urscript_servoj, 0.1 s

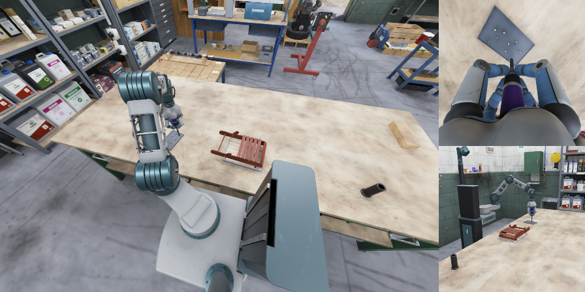R joints 23 44 33 95 -2 51 43, 385 -456 121, 3 -1 -100, -32 -95 0, 21, tips 0 -20 156, 20 0 156, 0 20 156, -20 0 155. Torso joints 576. Base. Head -75 54. Camera -41 92 779, 15 -57 -81, -97 -26 0
servoj([0.4042, 0.7710, 0.5756, 1.6502, -0.0352, 0.8942, 0.7477])
rq_move(221)
set_thumb([0.000, -0.020, 0.156])
set_index([0.020, 0.000, 0.156])
set_middle([0.000, 0.020, 0.156])
set_ring([-0.020, 0.000, 0.155])
set_torso([0.576])
set_base([0.000, 0.000, 0.0000])
set_head([-1.3097, 0.9417])

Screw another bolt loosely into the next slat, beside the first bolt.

servoj([0.4063, 0.7728, 0.5717, 1.6529, -0.0310, 0.8997, 0.7416])
rq_move(245)
set_thumb([0.001, 0.003, 0.143])
set_index([-0.020, -0.006, 0.127])
set_middle([0.005, -0.015, 0.132])
set_ring([0.016, -0.005, 0.128])
set_base([0.000, 0.000, -0.0001])
